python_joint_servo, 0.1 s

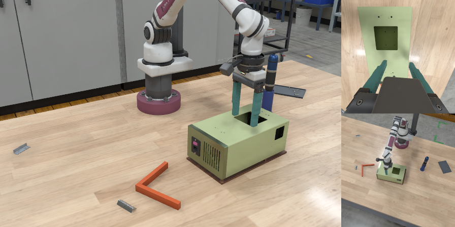R joints -1 40 77 -20 75 -111, 475 12 157, -2 1 -100, 100 2 -2, 64. Camera 1120 -579 583, -78 44 -44, 49 87 0
arm.servo_j([-0.020, 0.694, 1.351, -0.353, 1.304, -1.943])
arm.gripper.move(0.064)

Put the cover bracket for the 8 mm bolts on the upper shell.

arm.servo_j([0.091, 0.682, 1.374, -0.365, 1.339, -1.978])
